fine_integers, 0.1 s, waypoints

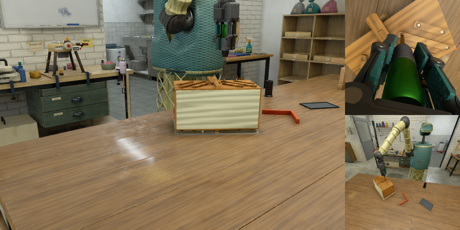R 706 -418 312, -2 4 -100, 99 16 -1, 29. Base. Camera 1552 -1230 387, -79 54 -29, 56 83 -1
70600,-41813,31211,-20187,-23614,-267,2907,0,0,0

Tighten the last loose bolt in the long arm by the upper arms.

70450,-41600,30370,-20252,-23679,-156,104,3,1,4
